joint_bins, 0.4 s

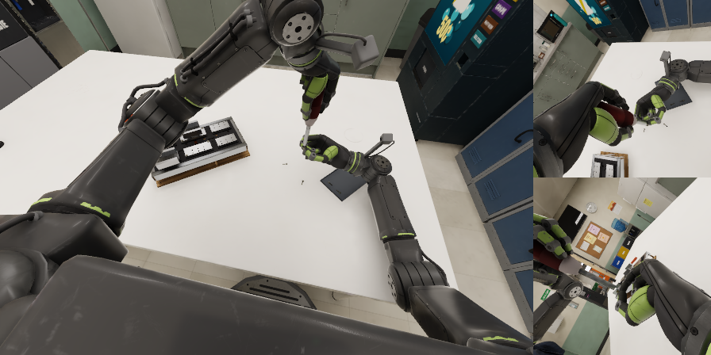R joints 28 11 -18 71 116 -74 10, 472 -2 147, -56 81 19, 82 57 -1, 0, tips 18 41 105, 19 54 108, 7 45 63, -10 43 56, -22 41 51. L joints 77 14 -52 103 56 -102 39, 480 -10 274, -2 4 -100, -86 51 3, 27, tips 15 -22 124, 24 -63 125, 6 -64 125, -10 -43 57, -22 -42 51. Torso joints 360. Base. Head 12 56. Camera 93 14 557, 55 12 -83, 21 -98 0

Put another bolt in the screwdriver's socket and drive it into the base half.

131 133 121 128 136 133 131 0 128 128 128 128 128 128 128 128 128 128 128 128 128 128 128 128 128 128 128 128 128 128 32 128 128 128 128 128 128 128 128 128 128 128 128 128 128 128 129 128 128 128 128 128
